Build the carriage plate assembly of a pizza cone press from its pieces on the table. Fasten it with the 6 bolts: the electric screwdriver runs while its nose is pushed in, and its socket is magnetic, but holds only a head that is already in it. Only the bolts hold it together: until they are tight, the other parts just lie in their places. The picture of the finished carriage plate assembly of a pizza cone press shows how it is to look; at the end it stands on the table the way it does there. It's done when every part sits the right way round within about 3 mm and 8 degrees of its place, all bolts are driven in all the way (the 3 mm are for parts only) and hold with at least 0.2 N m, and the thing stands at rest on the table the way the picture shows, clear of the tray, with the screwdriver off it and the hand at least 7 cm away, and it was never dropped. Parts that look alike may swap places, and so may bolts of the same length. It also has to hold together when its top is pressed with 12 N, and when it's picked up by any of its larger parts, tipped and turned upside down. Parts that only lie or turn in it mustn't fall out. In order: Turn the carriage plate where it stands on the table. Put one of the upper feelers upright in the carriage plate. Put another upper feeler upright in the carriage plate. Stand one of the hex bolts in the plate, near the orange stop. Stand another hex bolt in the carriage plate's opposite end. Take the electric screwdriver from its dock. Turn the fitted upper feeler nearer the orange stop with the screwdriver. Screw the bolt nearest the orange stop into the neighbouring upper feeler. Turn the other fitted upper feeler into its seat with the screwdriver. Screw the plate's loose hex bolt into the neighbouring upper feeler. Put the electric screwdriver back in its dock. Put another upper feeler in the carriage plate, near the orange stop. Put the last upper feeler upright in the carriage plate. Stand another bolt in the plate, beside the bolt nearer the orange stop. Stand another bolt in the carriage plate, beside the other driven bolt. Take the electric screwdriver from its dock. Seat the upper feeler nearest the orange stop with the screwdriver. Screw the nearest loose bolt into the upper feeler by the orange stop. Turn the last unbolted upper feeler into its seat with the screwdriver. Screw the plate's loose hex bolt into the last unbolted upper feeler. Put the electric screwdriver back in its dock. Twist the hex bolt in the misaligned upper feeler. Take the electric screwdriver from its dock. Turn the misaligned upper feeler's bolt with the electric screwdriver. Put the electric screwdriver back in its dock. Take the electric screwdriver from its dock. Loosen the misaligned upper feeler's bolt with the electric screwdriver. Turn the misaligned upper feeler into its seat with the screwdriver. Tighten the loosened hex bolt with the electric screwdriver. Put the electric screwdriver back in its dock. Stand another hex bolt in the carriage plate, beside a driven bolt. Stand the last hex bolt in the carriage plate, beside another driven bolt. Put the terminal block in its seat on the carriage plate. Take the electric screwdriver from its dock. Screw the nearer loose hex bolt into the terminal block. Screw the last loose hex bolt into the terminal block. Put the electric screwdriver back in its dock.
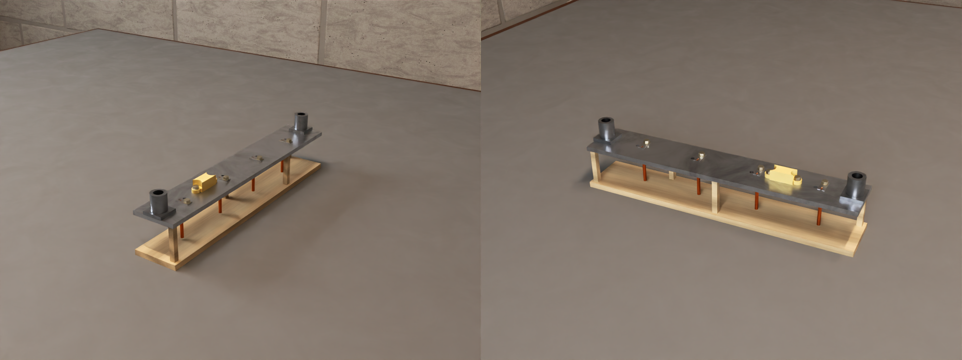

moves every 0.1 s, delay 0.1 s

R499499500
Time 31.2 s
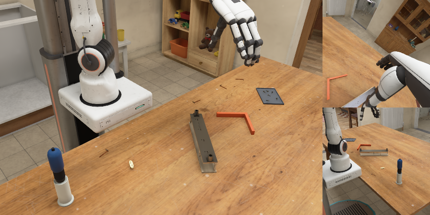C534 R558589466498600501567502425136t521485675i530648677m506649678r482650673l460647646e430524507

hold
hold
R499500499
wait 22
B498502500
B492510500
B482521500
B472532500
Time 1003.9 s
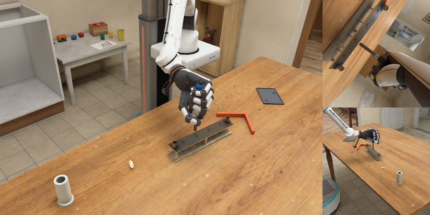C534 R526634434475516404596515478000t549592645i530559590m508556592r486551585l469549581e523547579

R528495521
R521497516r499509493
R512500509
R505502504500499500500
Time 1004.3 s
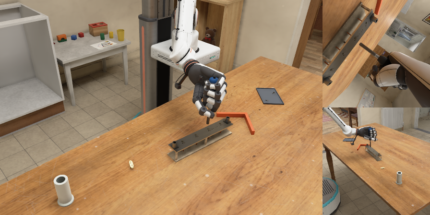C534 R539633444474515405596516477000t549592645i529560590m508556592r486551585l469549581e529541585

R500501502i499502498
R500500501
hold
Rm499509493
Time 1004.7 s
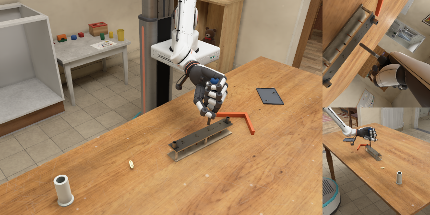C534 R540634444475514404596516477000t549592645i529560590m508556592r486551585l469549581e529541585

hold
hold
Ri501501497
hold
hold
hold
Rm500510494
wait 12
Ri499502497
hold
hold
hold
hold
hold
Ri501501497
hold
hold
hold
hold
hold
hold
hold
hold
Rr499509493
hold
Rm500510494
hold
Rl500507491
Ri499502498
hold
hold
hold
hold
hold
Ri501501497
Rm499510494
Rl499507492
hold
hold
hold
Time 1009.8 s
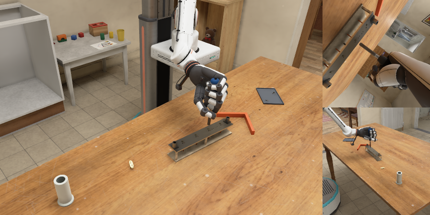C534 R540634444475515404596516477000t549592645i530560590m508556592r486551585l469549581e529542585

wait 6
R500502502
R500505502i499501497m500509494
R499506502500500499500
R499505502
R500504503
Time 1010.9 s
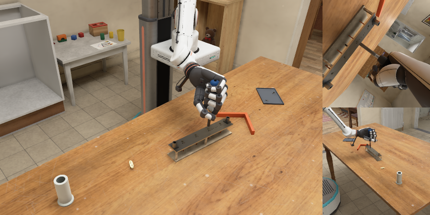C534 R540636444475514404596515477000t549592645i529560590m508556592r486551585l469549581e529542584

R500502502i500501497
R500500502
Rl499507491
hold
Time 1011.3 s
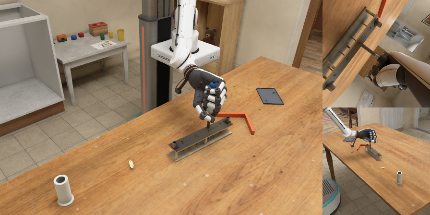C534 R540638444475514404596515477000t549592645i529560590m508556592r486551585l469549581e529543583

hold
Ri501501497
R501498501
R502499500
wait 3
